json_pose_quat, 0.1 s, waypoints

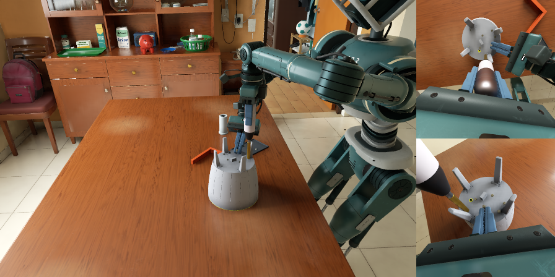R 473 75 157, 30 71 -64, 92 -39 0, 2. L 440 114 295, 0 0 -100, -38 -93 0, 36. Base. Camera 595 1004 716, -2 -88 -48, -100 3 -3
{"right": {"position": [0.473, 0.075, 0.157], "rotation": [0.234, -0.753, -0.501, -0.357], "gripper": 0.002}, "left": {"position": [0.440, 0.114, 0.295], "rotation": [0.002, 0.981, -0.193, -0.002], "gripper": 0.036}, "base": [0.000, 0.000, 0.000]}

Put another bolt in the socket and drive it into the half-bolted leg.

{"right": {"position": [0.473, 0.075, 0.152], "rotation": [0.234, -0.753, -0.502, -0.355], "gripper": 0.000}, "left": {"gripper": 0.000}}
